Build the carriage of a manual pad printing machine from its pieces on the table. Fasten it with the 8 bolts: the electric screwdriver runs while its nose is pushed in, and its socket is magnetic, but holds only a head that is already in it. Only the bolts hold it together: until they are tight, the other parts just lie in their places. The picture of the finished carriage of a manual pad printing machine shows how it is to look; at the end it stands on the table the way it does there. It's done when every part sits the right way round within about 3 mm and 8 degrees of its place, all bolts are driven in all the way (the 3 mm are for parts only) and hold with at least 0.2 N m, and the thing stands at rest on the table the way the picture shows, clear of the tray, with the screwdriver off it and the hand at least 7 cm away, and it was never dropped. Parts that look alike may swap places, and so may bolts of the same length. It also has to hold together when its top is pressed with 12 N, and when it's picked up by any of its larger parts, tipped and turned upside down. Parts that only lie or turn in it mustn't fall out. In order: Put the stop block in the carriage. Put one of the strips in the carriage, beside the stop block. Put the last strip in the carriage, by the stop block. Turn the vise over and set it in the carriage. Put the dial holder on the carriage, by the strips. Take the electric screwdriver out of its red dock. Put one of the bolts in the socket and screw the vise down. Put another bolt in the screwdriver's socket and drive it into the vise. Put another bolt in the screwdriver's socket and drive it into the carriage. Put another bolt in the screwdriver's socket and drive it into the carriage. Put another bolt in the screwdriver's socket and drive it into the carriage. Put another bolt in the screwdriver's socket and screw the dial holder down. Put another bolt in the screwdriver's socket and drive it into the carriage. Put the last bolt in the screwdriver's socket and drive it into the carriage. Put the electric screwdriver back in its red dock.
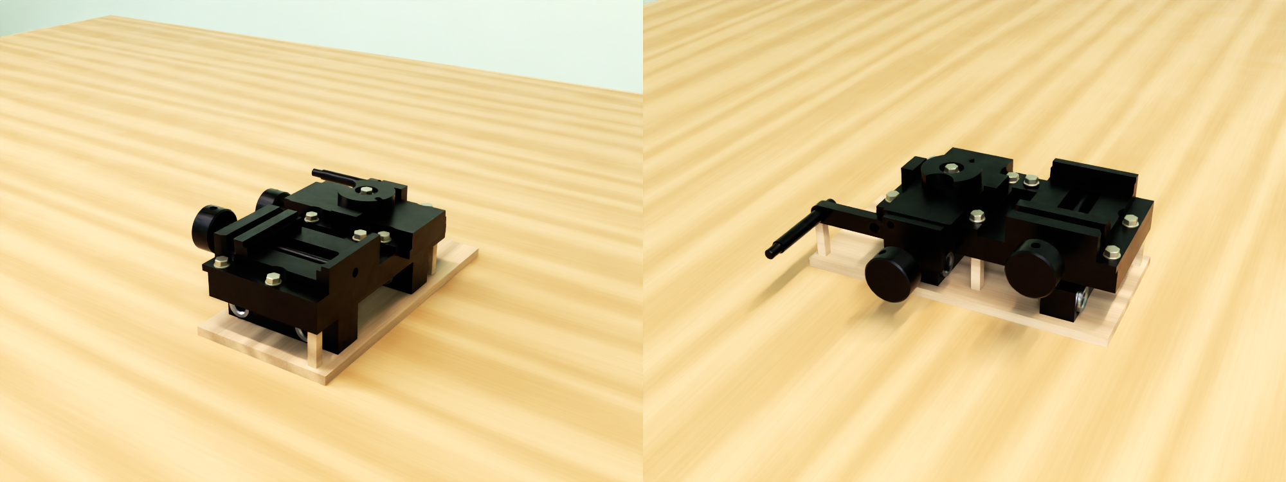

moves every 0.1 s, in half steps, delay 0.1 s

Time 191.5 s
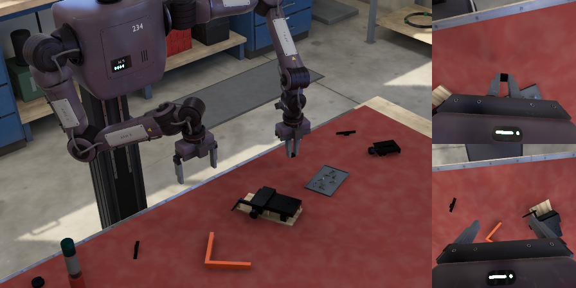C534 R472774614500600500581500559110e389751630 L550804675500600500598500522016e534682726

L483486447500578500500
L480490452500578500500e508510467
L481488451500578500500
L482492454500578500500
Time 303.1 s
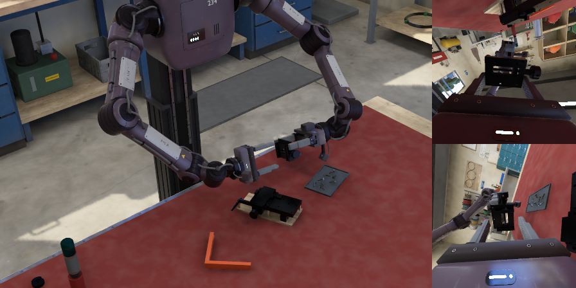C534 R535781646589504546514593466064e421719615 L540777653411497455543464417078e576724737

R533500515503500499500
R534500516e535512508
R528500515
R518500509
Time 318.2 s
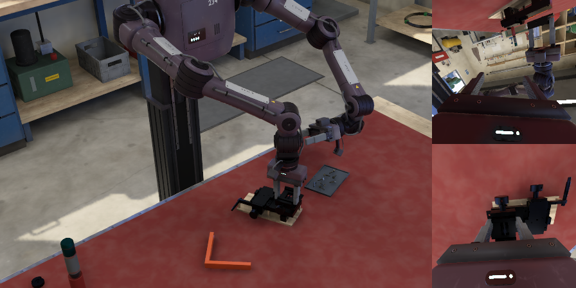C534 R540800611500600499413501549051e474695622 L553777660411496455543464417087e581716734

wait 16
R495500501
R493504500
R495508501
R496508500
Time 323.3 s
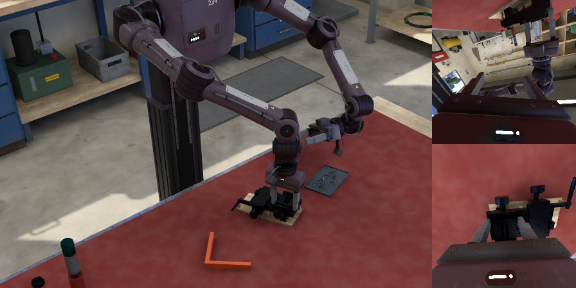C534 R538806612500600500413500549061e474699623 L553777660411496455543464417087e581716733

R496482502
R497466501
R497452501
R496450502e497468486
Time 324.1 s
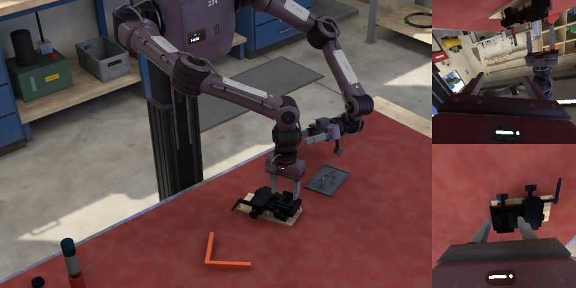C534 R539795612500600500413500549061e472692619 L553777660411496455543464417087e581717734

hold
hold
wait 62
R487498499500502500488
R460500492498508499500
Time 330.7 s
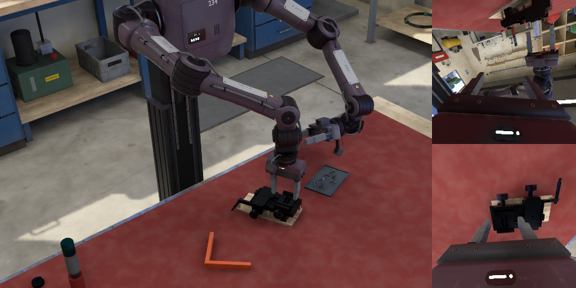C534 R538795612500600500413500549061e472692618 L553777660411496455543464417087e581717734

R431502483498516499500
R411504476498524499500
R405504472496528500500
R403500471496530500500
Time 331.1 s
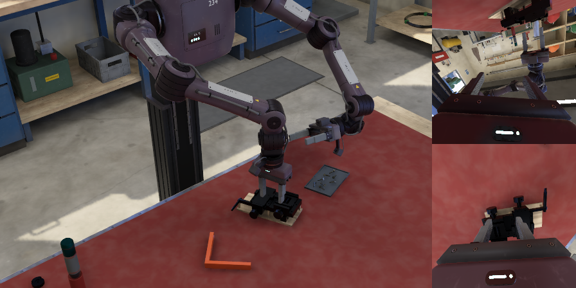C534 R526796608500600498419501559049e459692611 L553777660411496455543464417087e581717734

R400500472496534500500e416494472
R399504473496536500500
R404506474497538498500
R405506475495540497500
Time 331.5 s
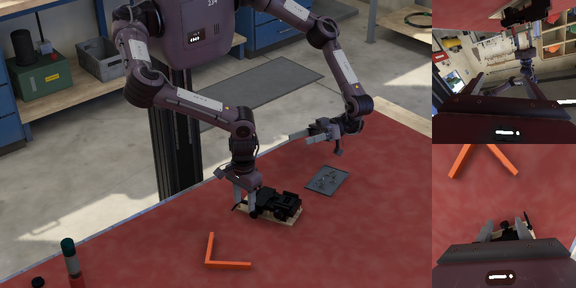C534 R504797602500600494437505578049e439691604 L553777660411496455543464417087e581716734

R407504476494540499500
R410502475495542497500e425494501
R410502475493544496500
R408498474493544496500
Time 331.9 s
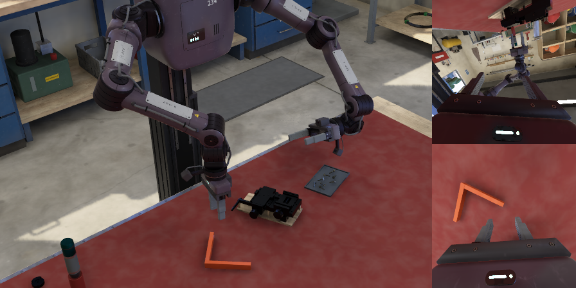C534 R484798596500599490465509593049e420690603 L553777660411496455543464417087e581716734

R410496475493544496500
R409500477494544494500
R409502477493544493500
R410500475493546493500
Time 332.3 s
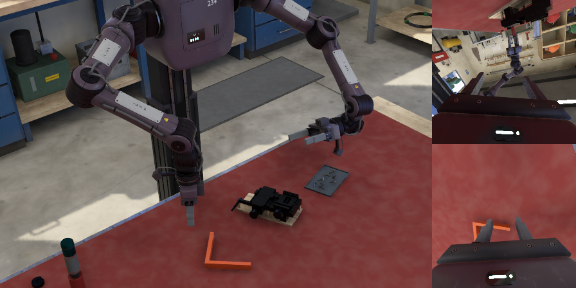C534 R461798589499599484503516599049e397689609 L553777660411496455543464417087e581716734

R410500475493546493500e436484531
R410498475492546490500 Le497500489
R409500477492546490500
R409500477494544491500
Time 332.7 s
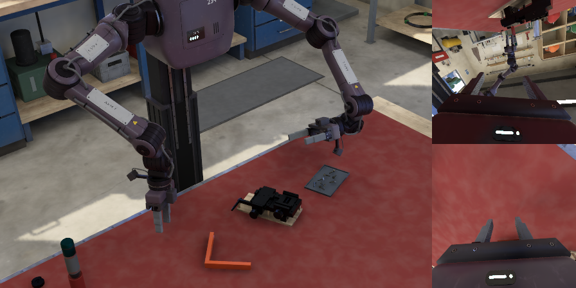C534 R441798583499598479539520590049e381686618 L553777660411497455543464417087e581717733

R409498472492544490500
R411502473493544489500
R411502473493544489500
R413500473493544489500
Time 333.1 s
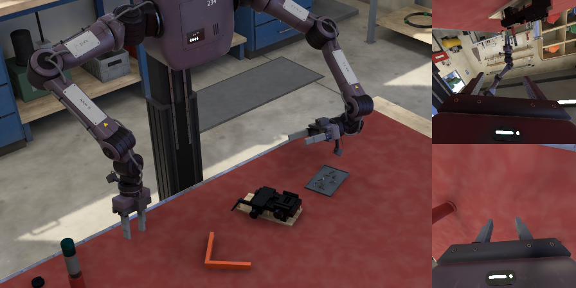C534 R421799577499597474568520570049e371682626 L553777660411497455543464417087e581716733

R412500475491542488500
R411502473491540488500
R409504472493540489500
R409504472493538489500
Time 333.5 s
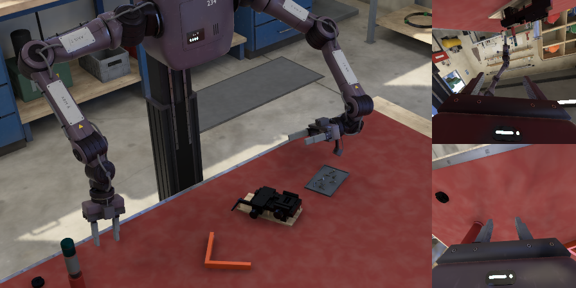C534 R403799571498595470587516547049e367679632 L553777660411497455543464417087e581716733

R408502474493536489500
R407500476493534489500e489500514
R407498476493532489500 Le499500497
R410500475495530490500
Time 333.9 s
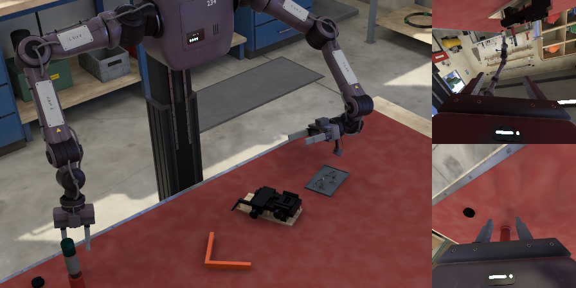C534 R380801564498594465598508516049e364678636 L553777660411497455543464417087e581717733

R412504472495528490500
R416510472495524490500
R424512475495518492500
R453520478498510496500
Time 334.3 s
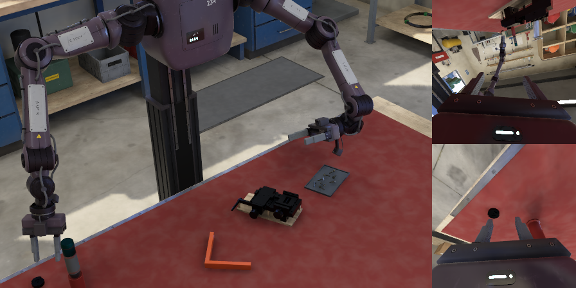C534 R361803558498593463600501496049e366680633 L553777660411497455543464417087e581716733

R479524485
R494514494
hold
hold
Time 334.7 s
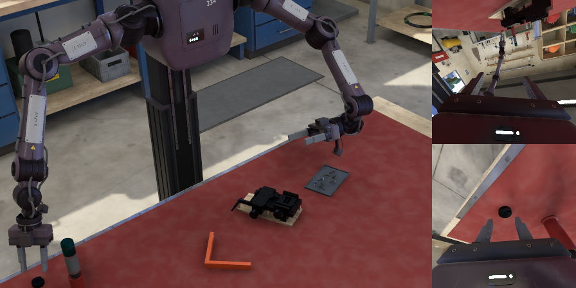C534 R356807555498593463600500493049e369683629 L553777660411497455543464417087e581716733

hold
hold
hold
hold
hold
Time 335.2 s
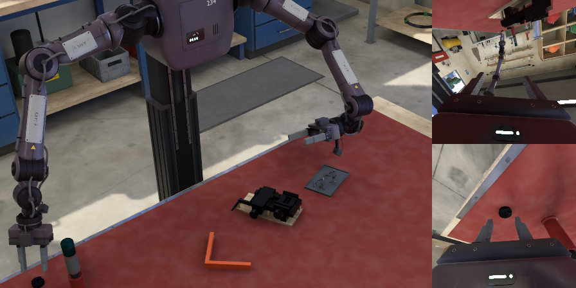C534 R356807555498593462600500493049e369683629 L553777660411497455543464417087e581716733

hold
R501498503
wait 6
R502502501
R502516497
R501526494500498500500
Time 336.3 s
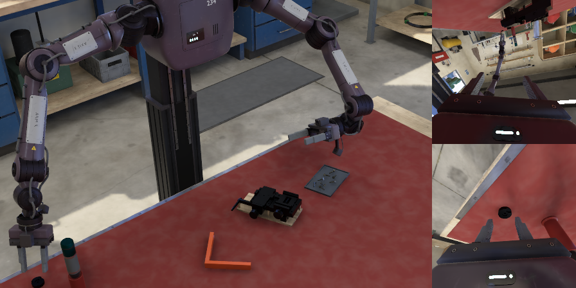C534 R357809554498593462600500494049e370685628 L553777660411497455543464417087e581716733

R502530492
R502526492497498501500
R503520495497498501500
R501512498
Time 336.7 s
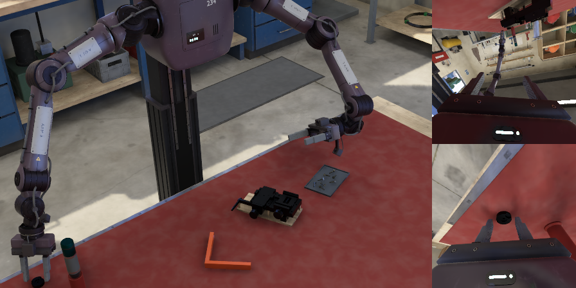C534 R357815552498592462600500495049e374690625 L553777660411497455543464417087e581716733

hold
hold
R502498501500500500460
R502498501500500500460
R501498503500500500460
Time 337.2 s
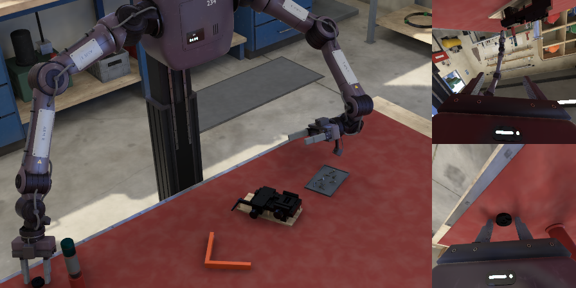C534 R357816552498592462600500495049e375691624 L553777660411497455543464417087e581716733

hold
R501496503500500500490
R501496503500500500490
R501498503500500500490
hold
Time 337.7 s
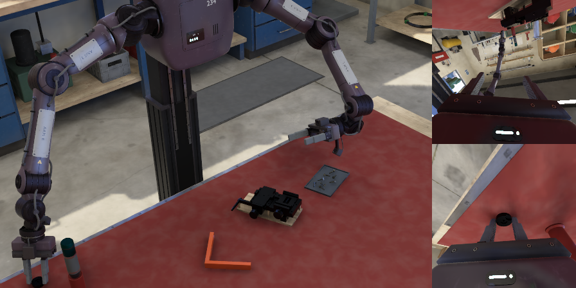C534 R357816552498592462600500495035e375691624 L553777660411497455543464417087e581716733

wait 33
R501494503
R507472504499496502500
R519450507501494503500
R547450522505484508500
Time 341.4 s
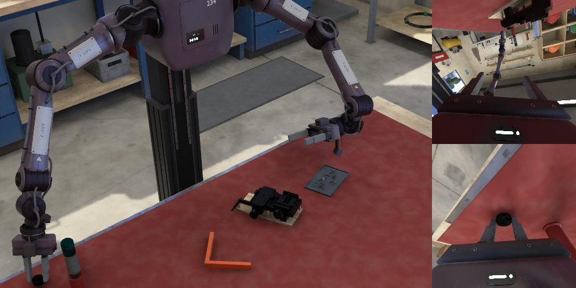C534 R358812552498592462600501497035e374689625 L553777660411497455543464417087e581716733

R577466535507474511500
R590480541509466512500
R588488540509462515500
R583492537509460515500
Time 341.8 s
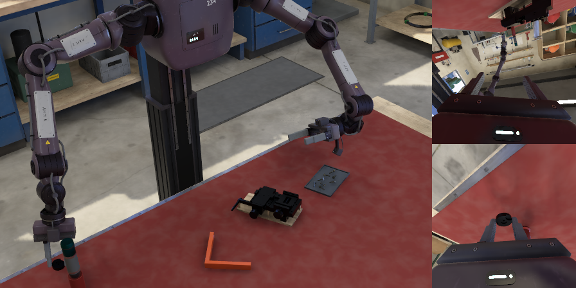C534 R377805560497594467597510522035e368681631 L553777660411496455543464417087e581716733

R581494536512458515500
R580492537512456515500
R584490535512452515500
R583490532512450515500
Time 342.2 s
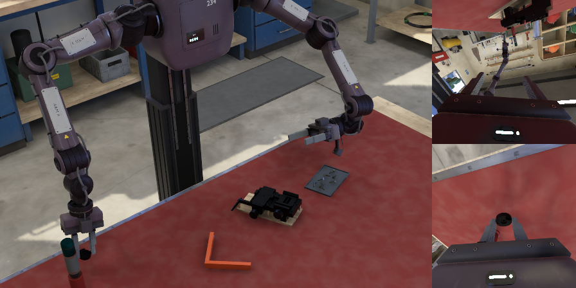C534 R395804568497597475582517555035e369681629 L553777660411497455543464417087e581716733

R581490533515450514500
R581490536516450512500
R582490538514448511500
R581492540514446511500e537510466
